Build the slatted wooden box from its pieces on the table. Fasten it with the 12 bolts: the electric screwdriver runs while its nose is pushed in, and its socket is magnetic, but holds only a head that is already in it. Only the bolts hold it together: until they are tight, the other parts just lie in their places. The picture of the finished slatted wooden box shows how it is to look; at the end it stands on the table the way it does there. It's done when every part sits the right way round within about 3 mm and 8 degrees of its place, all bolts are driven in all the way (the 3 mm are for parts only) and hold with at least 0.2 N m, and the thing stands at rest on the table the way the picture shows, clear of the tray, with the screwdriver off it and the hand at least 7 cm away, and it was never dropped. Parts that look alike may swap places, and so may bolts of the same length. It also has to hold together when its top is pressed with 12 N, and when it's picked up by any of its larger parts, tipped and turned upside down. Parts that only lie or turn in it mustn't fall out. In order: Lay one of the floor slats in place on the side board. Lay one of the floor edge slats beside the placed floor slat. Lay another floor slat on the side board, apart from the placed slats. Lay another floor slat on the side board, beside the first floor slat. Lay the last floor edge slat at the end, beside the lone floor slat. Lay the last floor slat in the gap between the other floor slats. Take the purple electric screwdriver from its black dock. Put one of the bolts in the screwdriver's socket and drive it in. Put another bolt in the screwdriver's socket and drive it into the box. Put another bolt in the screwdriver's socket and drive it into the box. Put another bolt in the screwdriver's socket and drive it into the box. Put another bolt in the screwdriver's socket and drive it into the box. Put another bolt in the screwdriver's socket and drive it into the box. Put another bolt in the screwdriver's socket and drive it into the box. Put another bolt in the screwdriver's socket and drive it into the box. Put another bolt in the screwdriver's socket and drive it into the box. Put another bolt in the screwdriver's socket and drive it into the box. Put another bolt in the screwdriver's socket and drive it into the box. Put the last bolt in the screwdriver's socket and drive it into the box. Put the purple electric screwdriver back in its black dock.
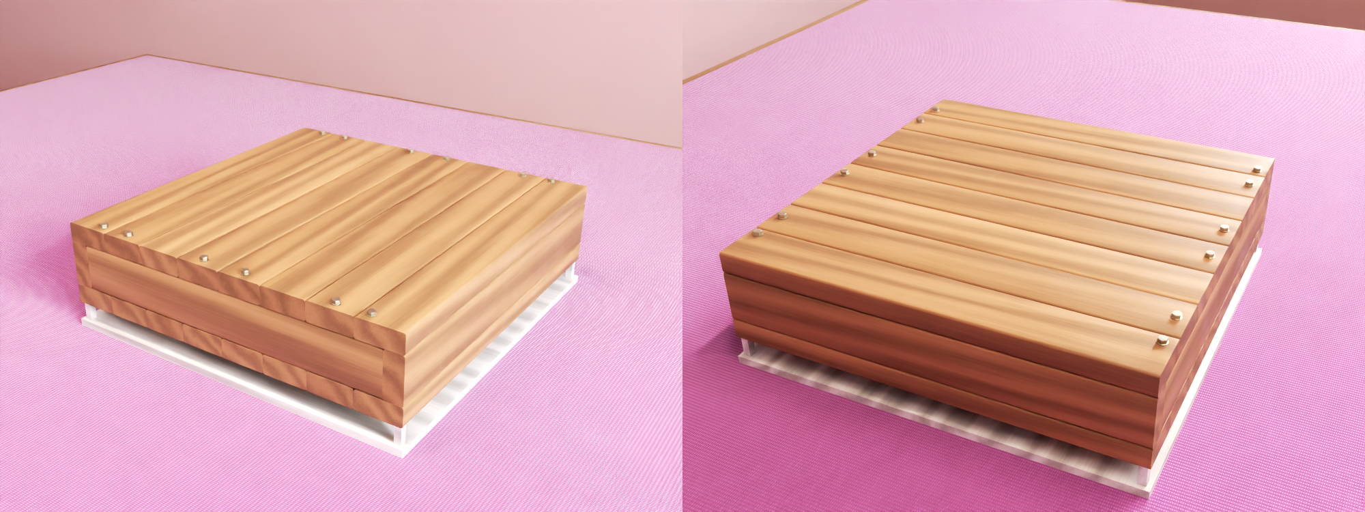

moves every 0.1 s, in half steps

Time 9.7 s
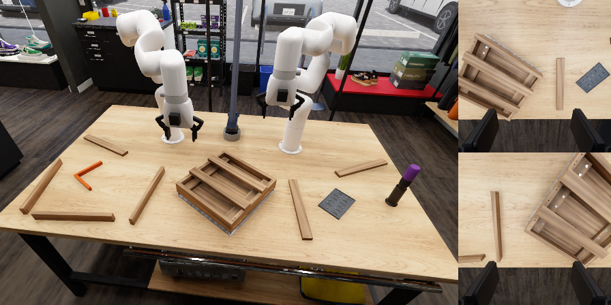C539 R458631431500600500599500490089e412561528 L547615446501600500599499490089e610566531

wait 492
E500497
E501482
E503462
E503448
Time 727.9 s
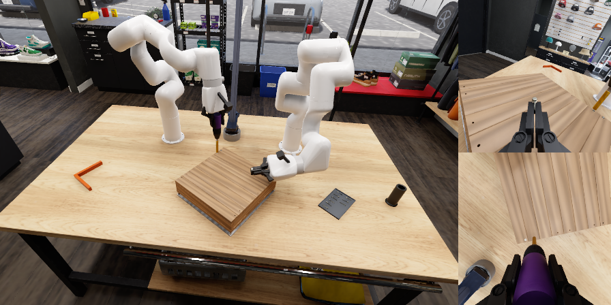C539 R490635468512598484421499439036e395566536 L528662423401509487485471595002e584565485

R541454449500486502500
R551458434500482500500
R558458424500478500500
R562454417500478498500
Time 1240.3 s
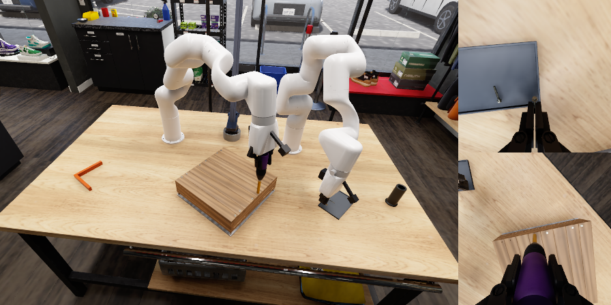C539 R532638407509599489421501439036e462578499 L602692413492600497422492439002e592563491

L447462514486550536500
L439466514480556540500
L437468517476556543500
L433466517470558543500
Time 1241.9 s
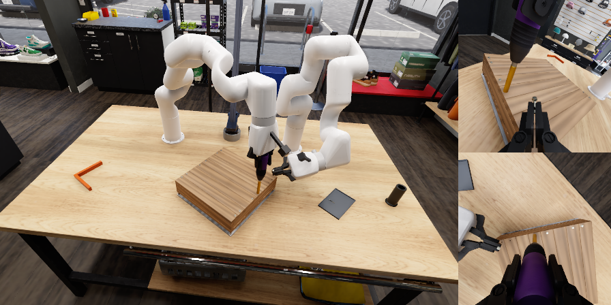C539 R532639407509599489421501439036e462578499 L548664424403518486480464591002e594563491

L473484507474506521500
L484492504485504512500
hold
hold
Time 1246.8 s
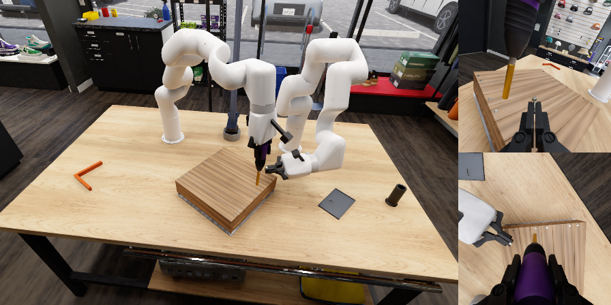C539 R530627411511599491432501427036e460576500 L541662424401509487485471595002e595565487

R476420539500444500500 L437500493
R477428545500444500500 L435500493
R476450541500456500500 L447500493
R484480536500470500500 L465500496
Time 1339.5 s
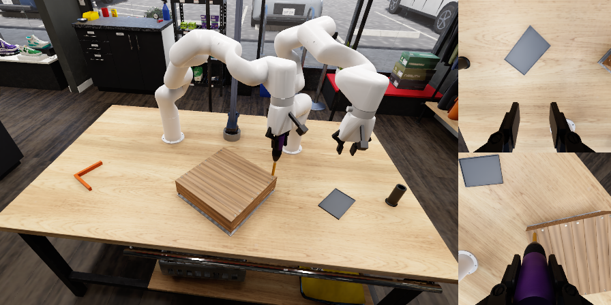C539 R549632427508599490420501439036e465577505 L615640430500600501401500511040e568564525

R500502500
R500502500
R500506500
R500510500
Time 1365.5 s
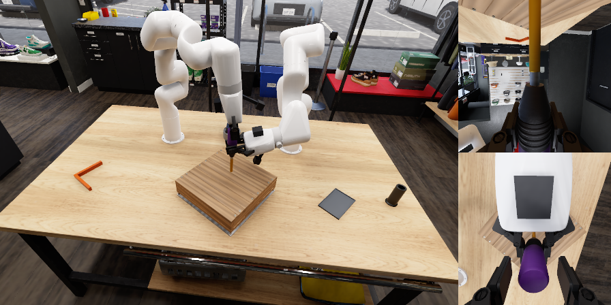C539 R507617426512599501507500400060e438563513 L503635426403521493507501400036e571562518

R484448500500508500500 L506500501498502498500
R466466506500516502500 L518500500495506494500
R445488512500528502500 L538498498491514491500
R425512518500540504500 L560496498484524486500e506498479
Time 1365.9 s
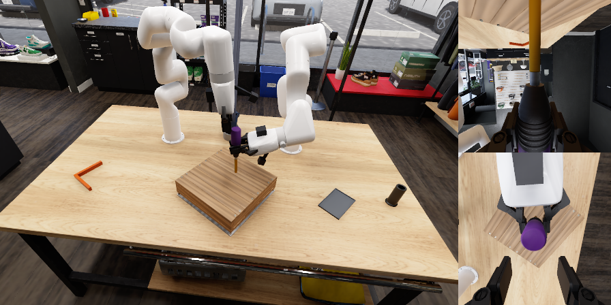C539 R498611427512599499492500400060e435562516 L508635426403526499500496400036e571562517

R412532521500548504500 L582500499478532480500
R404542526502552504500 L600502500471540475500
R400544527502554502500 L614504496469546475500
R400548528502554504500e435500551 L620502494469548475500
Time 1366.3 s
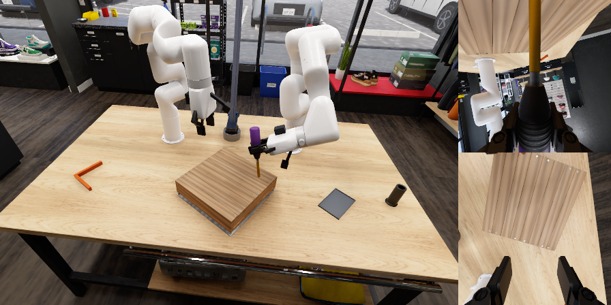C539 R481619432509600497461500408060e423560526 L525636426410540515475480405036e576561511

R398546527500554504500 L622502495471550475500
R402544528502552504500 L617500500473550477500
R400542529502554504500 L617502500475550476500
R402544528502554504500 L616504496477550476500
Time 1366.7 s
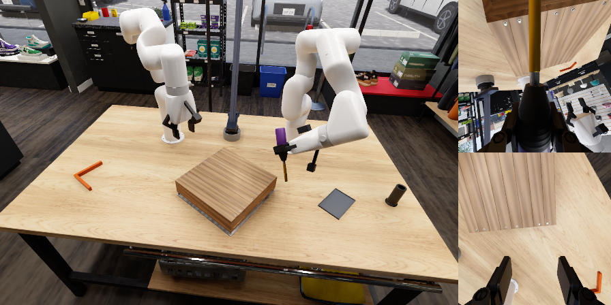C539 R457629438504600495424500434060e411561537 L553637426429561536437469429036e586561503

R402548528502552504500 L616502494479552476500
R398546525502552502500 L616500494484554478500
R396546523504552502500 L614500494486554477500
R396546523504554502500e490512537 L616502494488554477500
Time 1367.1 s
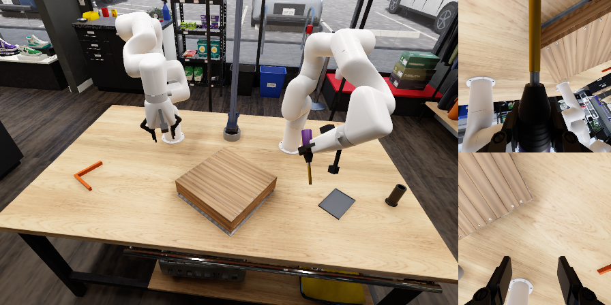C539 R436639443502600497405501468060e407564547 L577637425456576548412474461036e594562496

R402548524504552502500 L616502494490554477500
R406544526502550502500 L618500494494554477500e534512474
R418538525502544502500 L622498493498554476500
R436528521502536502500 L624496493501554476500
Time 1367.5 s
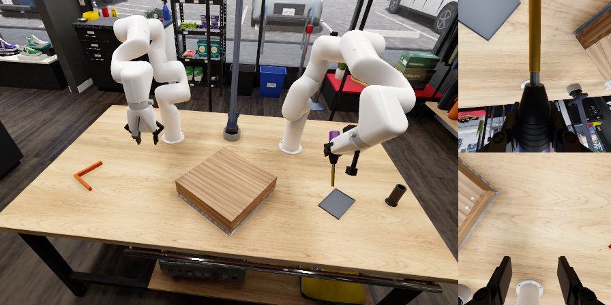C539 R417648448501600499400501502060e407566553 L602637423488582556401487498036e601564491

R457518515502524502500 L620496494503556476500
R479508506500512500500 L614496494507554475500
R490502503 L618496494511554475500
L618498498515554474500
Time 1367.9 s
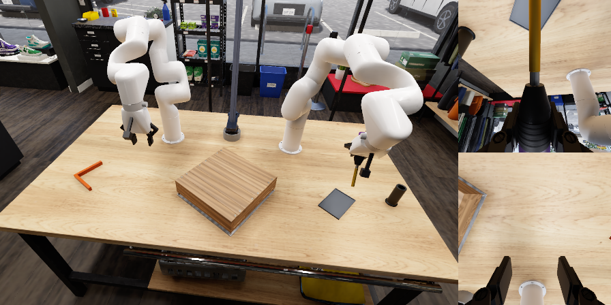C539 R413650450501600499401501510060e408566555 L627637422523577559406502535036e603566487

R500500500 L621498499519552472500
L622496497521552472500
L622494495525550471500e510502499
L618494492529548471500
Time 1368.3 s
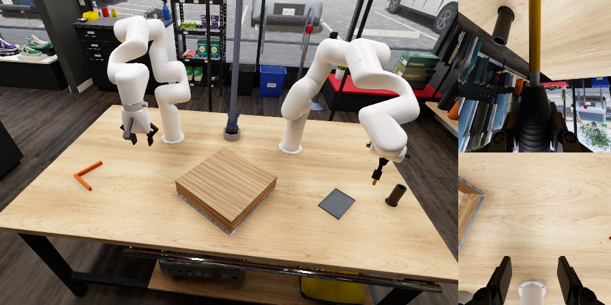C539 R413650450500600499400501510060e408566555 L652636422556560556425509565036e605567486

L612496492533546470500
L612494492535546470500
L604498495533540470500
L590506495529534473500
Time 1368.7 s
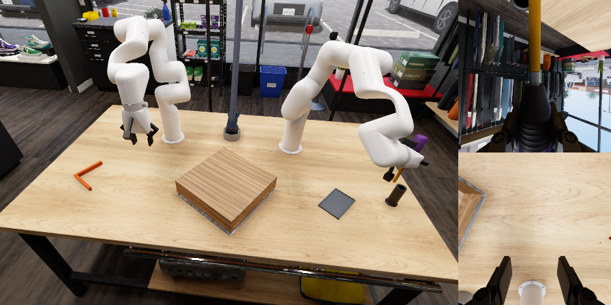C539 R413650450500600499400500510060e408566555 L674636421581534548448504585036e608568485

L570520493524528477500
L546534493516520484500e527516487
L523548494509512489500
L508556499
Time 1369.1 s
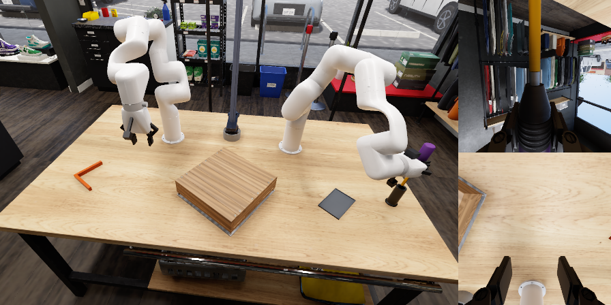C539 R413650450500600499400500510060e408566555 L683644420589521541458500591036e613571482

L500556498
L498558496
L498562498
L498558498
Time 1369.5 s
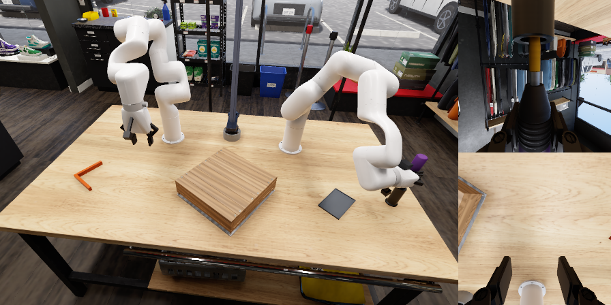C539 R413650450500600499400500510060e408566555 L682657420589520541458500591036e617576476

L500552498
L502546498e520524484
L504538502
L502526502
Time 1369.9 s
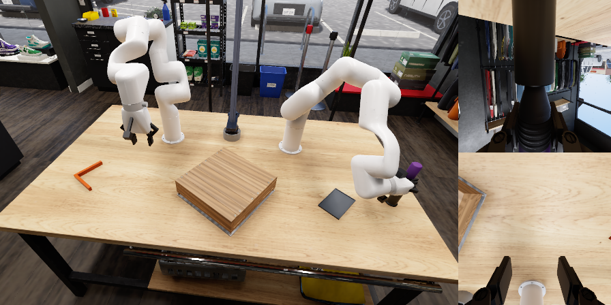C539 R413650450500600499400500510060e408566555 L683666420589520541458500591036e621581472

L498514498
hold
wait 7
L500500500
L500504500
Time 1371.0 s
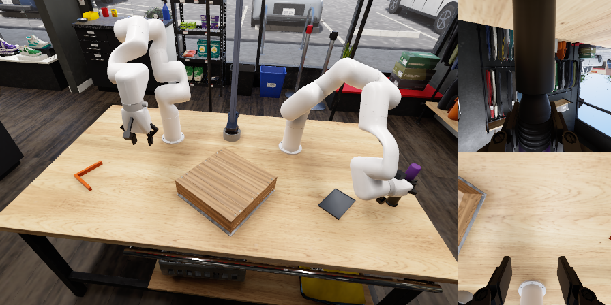C539 R413650450500600499400500510060e408566555 L683667420589521541458500591036e622582471

L500506500
L500508500
L498508500
L498508498
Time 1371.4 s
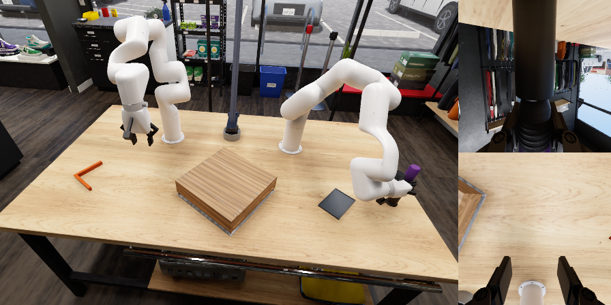C539 R413650450500600499400501510060e408566555 L683668420589520541458500591036e622583471

L498510498
L500500500500500500500
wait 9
L498500498500500502526
hold
hold
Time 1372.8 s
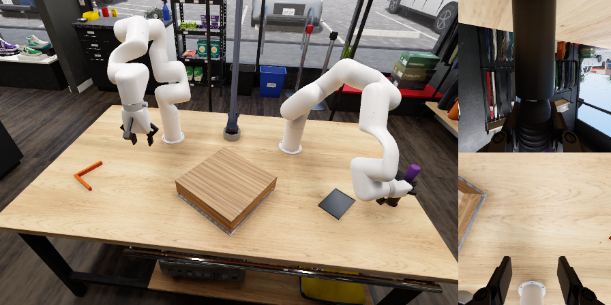C539 R413650450500600499400501510060e408566555 L683668420589521541458500591036e622583471

hold
hold
hold
hold
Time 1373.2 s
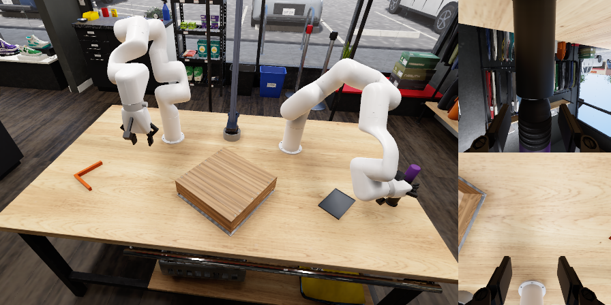C539 R413650450500600499400501510060e408566555 L682668420589521541458500591062e622583471

hold
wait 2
L494500499
L483498496
L469496489
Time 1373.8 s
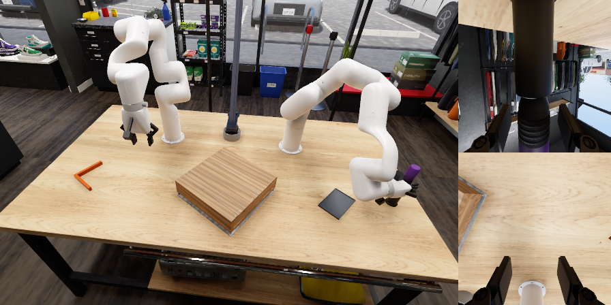C539 R413650450500600499400500510060e408566555 L681668419589521541458500591062e621582471

L454490481
L445488476
L445488476
L454490481500500500500
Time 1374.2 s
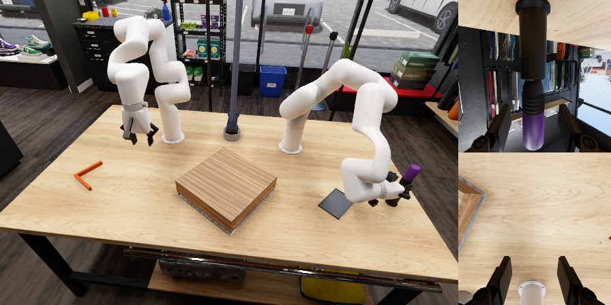C539 R413650450500600499400500510060e408566555 L672666416589521541458500591062e618582468

L466494483
L481494490
hold
hold
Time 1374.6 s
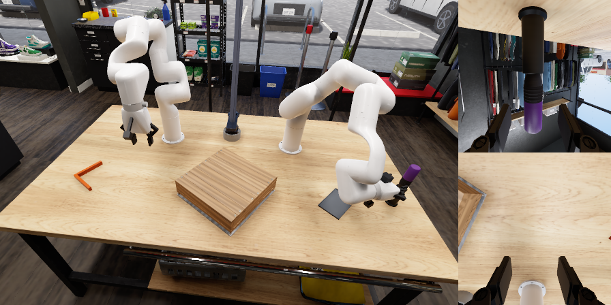C539 R413650450500600499400500510060e408566555 L666665413589521540459500591062e616583467

L500500498
hold
hold
hold
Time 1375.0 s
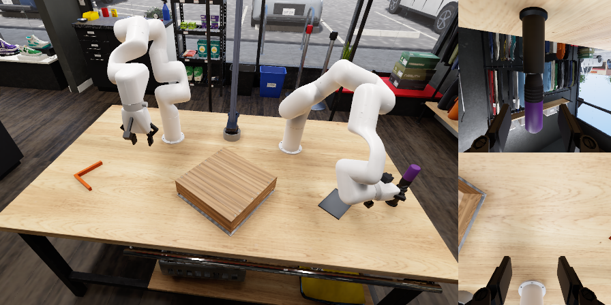C539 R413650450500600499400501510060e408566555 L666665412589521541459500591062e616583466

hold
hold
hold
hold
